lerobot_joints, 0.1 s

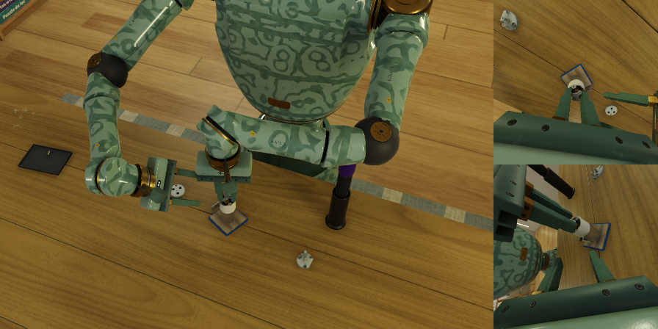R joints 67 28 -65 68 -100 111 -84, 473 -86 81, -53 64 -56, 78 11 -61, 50. L joints 81 9 -79 89 112 -120 136, 475 -10 98, -1 1 -100, 31 -95 -1, 18. Torso joints 264. Base. Camera 1075 285 989, -60 -25 -76, -37 93 -1
{"right_j1.pos": 67.3, "right_j2.pos": 27.8, "right_j3.pos": -65.4, "right_j4.pos": 68.3, "right_j5.pos": -99.8, "right_j6.pos": 111.1, "right_j7.pos": -84.5, "right_grip.pos": 46, "left_j1.pos": 81.3, "left_j2.pos": 8.8, "left_j3.pos": -79.3, "left_j4.pos": 88.6, "left_j5.pos": 111.8, "left_j6.pos": -120.0, "left_j7.pos": 135.7, "left_grip.pos": 16, "t1.pos": 263.8, "forward.pos": 0.0, "left.pos": 0.0, "turn_left.pos": 0.0}

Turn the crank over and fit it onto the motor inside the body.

{"right_j1.pos": 67.3, "right_j2.pos": 27.7, "right_j3.pos": -65.4, "right_j4.pos": 68.1, "right_j5.pos": -99.8, "right_j6.pos": 111.1, "right_j7.pos": -84.5, "right_grip.pos": 46, "left_j1.pos": 80.9, "left_j2.pos": 8.8, "left_j3.pos": -79.6, "left_j4.pos": 88.3, "left_j5.pos": 111.5, "left_j6.pos": -119.9, "left_j7.pos": 135.2, "left_grip.pos": 14, "t1.pos": 263.8, "forward.pos": 0.0, "left.pos": 0.0, "turn_left.pos": 0.0}
